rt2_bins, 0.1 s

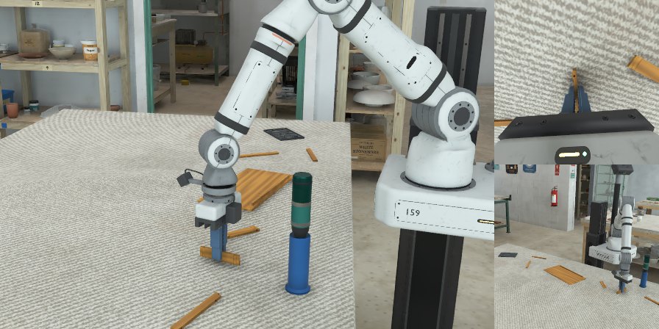R 367 -414 777, 0 0 -100, -99 16 0, 4. Base. Camera 1469 6 1335, -91 -30 -30, -32 95 1

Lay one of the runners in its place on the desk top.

0 128 128 130 128 128 128 254 128 128 128
